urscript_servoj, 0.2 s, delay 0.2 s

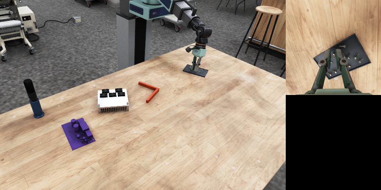R joints 10 75 72 72 -12 -66 -86, 650 -148 36, 12 -22 -97, -98 14 -15, 13. Torso joints 685. Base. Camera 1339 -1187 723, -59 52 -61, 64 77 4
servoj([0.1663, 1.3021, 0.072, 0.072, -0.2151, -1.1578, -1.5040])
rq_move(221)
set_torso([0.685])
set_base([0.000, 0.000, 0.0000])

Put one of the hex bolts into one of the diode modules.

servoj([0.1644, 1.2853, 0.074, 0.073, -0.2225, -1.1446, -1.4887])
